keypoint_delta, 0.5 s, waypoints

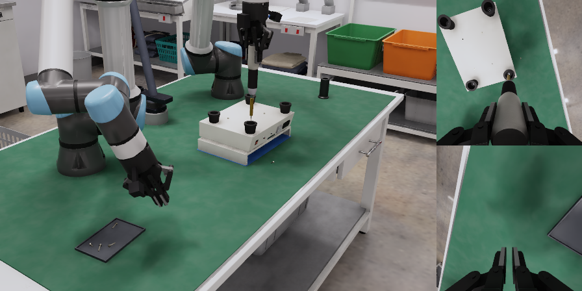R -134 592 971, 36 92 17, -93 35 8, 8. L 107 351 1378, 0 100 0, 60 0 -80, 34. Camera 704, 0 43 90, 100 -1 0

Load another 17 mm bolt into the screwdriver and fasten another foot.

R415517450438525474436507506 L500499500494500508506500492
